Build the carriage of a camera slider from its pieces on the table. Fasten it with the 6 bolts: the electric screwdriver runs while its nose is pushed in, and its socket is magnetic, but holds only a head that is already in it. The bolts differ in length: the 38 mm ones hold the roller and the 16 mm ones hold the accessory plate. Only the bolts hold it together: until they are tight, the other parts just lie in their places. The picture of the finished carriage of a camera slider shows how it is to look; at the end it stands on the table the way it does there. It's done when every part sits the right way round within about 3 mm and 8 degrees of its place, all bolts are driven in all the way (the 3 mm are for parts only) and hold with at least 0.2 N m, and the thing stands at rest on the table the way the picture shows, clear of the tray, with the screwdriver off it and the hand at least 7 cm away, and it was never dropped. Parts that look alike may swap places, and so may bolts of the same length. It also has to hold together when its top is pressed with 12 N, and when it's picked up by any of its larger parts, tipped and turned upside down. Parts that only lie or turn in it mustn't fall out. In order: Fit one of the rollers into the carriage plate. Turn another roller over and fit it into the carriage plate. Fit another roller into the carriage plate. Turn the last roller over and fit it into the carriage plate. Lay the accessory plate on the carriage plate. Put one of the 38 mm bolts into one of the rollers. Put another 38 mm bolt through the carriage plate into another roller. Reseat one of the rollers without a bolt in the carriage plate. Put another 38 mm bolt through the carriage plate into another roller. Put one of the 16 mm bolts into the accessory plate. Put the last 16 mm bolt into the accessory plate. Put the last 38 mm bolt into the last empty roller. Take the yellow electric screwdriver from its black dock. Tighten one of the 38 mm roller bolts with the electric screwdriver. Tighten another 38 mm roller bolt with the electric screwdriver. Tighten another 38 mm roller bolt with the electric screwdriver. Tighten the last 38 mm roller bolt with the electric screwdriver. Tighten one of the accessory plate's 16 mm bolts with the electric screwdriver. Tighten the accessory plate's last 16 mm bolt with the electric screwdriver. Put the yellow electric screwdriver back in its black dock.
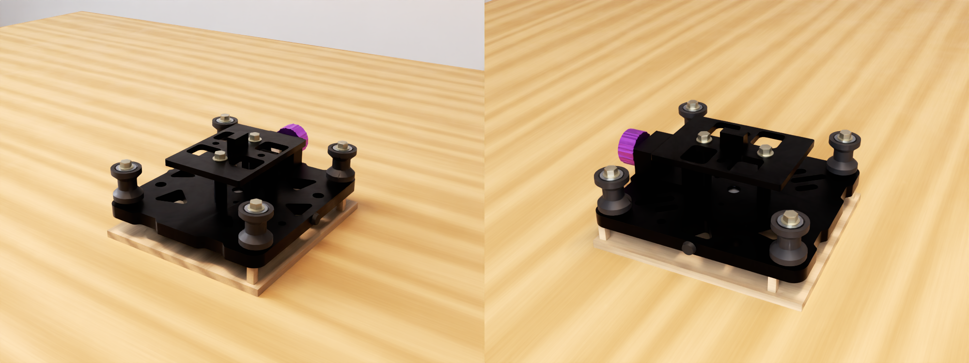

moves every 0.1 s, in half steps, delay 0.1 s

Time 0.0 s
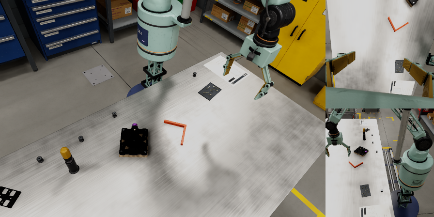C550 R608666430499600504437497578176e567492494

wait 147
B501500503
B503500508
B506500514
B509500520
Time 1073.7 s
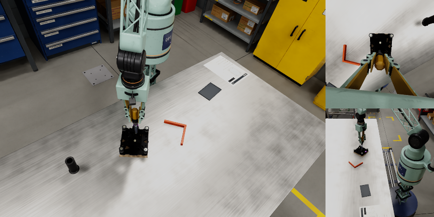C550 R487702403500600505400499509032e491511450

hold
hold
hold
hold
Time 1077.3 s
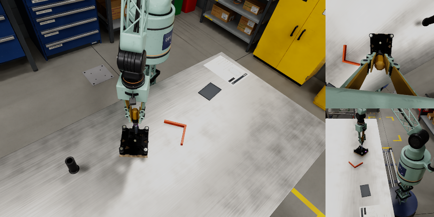C550 R487702403500600505400500509032e491511450

hold
hold
hold
hold
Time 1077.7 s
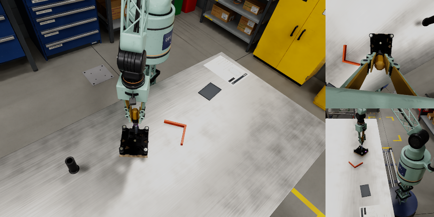C550 R487702403500600505400500509032e491511450

hold
hold
hold
hold
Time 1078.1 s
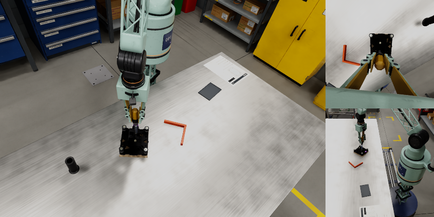C550 R487702403500600505400500509032e491511450

hold
hold
hold
hold
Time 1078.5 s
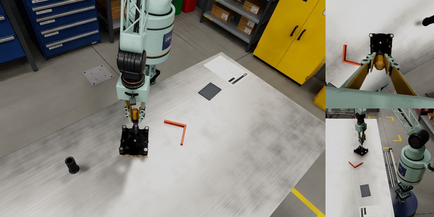C550 R487702403500600505400499509032e491511450

hold
hold
hold
R498508501
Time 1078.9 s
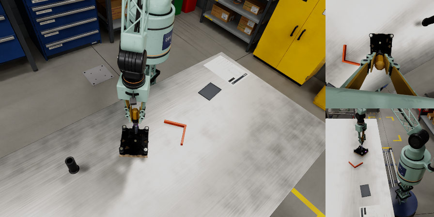C550 R487702403500600505400499509032e491511450

R497508503
hold
hold
R499508503
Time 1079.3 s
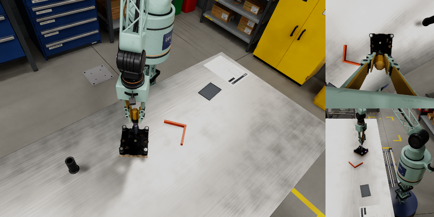C550 R487702403501600504400500509032e491511450

hold
hold
hold
R499506503
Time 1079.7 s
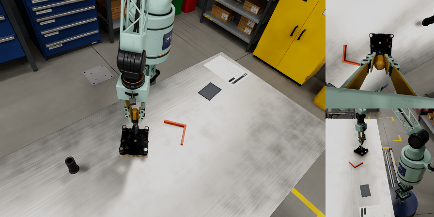C550 R487702403500600505400500509032e491511450

hold
hold
hold
hold
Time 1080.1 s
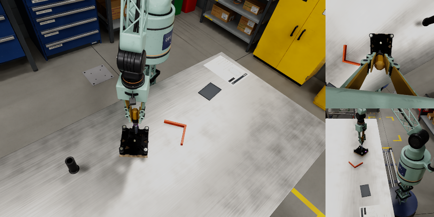C550 R487702403500600505400500509032e491511450

hold
hold
hold
hold
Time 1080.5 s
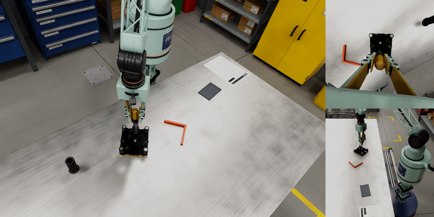C550 R487702403500600505400499509032e491511450

hold
hold
hold
hold
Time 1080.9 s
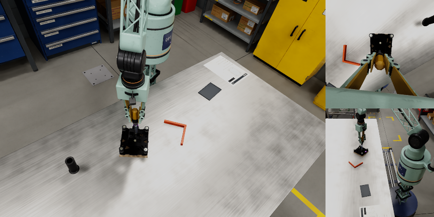C550 R487702403500600505400500509032e491511450

hold
hold
hold
hold
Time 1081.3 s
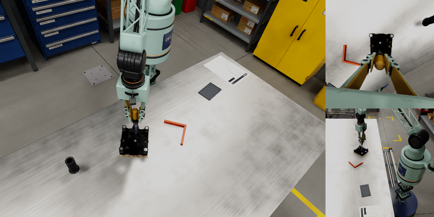C550 R487702403500600505400500509032e491511450

hold
hold
hold
hold
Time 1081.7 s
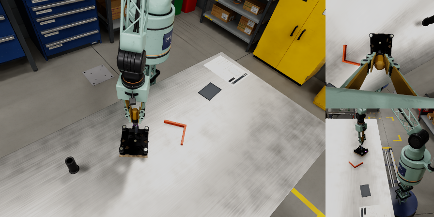C550 R487702403500600505400500509032e491511450

hold
hold
hold
hold
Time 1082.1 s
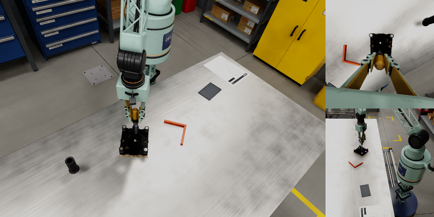C550 R487702403500600505400500509032e491511450

hold
hold
hold
R499508503
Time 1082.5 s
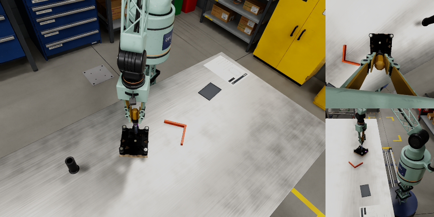C550 R487702403499600505400499509032e491511450

R498508501
hold
hold
hold
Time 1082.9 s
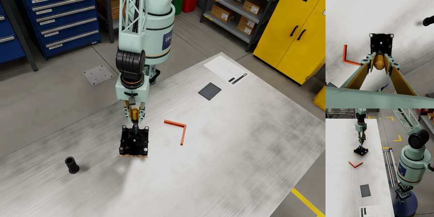C550 R487702403501600505400501509032e490511450

hold
hold
hold
hold
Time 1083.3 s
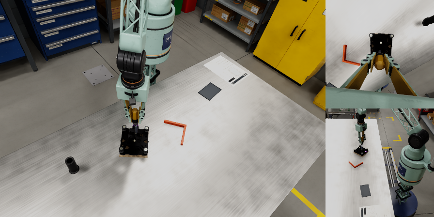C550 R487702403501600505400500509032e491511450

hold
hold
hold
hold
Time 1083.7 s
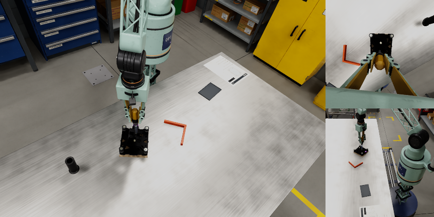C550 R487702403500600505400500509032e491511450

hold
hold
hold
hold
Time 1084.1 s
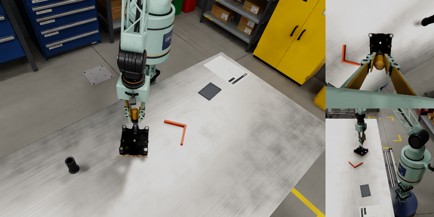C550 R486702403499600505400499509032e491511450

hold
hold
hold
hold
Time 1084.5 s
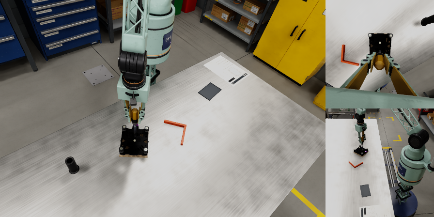C550 R486702403498600505400498509032e492511450

hold
hold
hold
hold
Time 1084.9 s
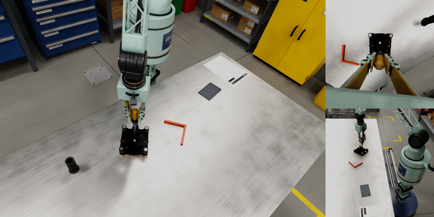C550 R486702403498600505400498509032e492511450

hold
hold
hold
hold
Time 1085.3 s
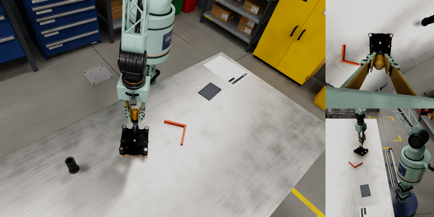C550 R486702403499600505400498509032e492511450

hold
hold
hold
hold
